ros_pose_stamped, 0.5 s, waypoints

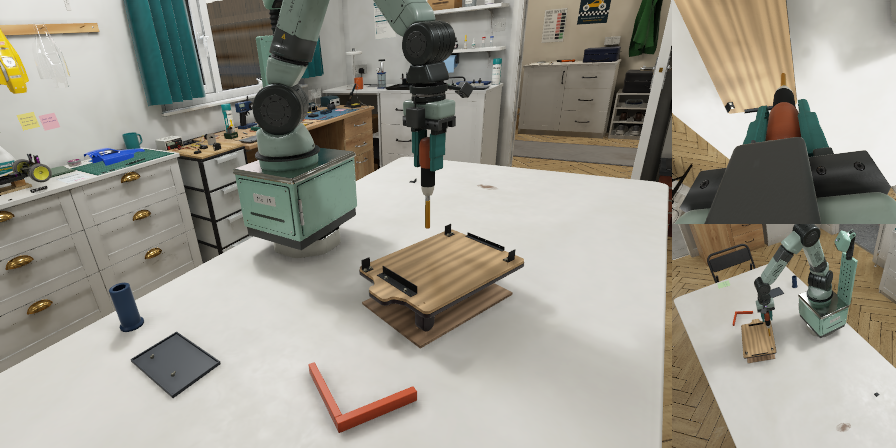R 373 -10 275, 1 1 -100, -95 32 0, 34. Camera 717 -763 517, -57 71 -41, 80 59 -8
pose: {position: {x: 0.3729, y: -0.0104, z: 0.2749}, orientation: {x: -0.585, y: 0.811, z: 0.001, w: 0.005}}
gripper: {position: 0.0342}

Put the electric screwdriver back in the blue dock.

pose: {position: {x: 0.2810, y: -0.1812, z: 0.2830}, orientation: {x: -0.585, y: 0.811, z: 0.001, w: 0.004}}
gripper: {position: 0.0243}
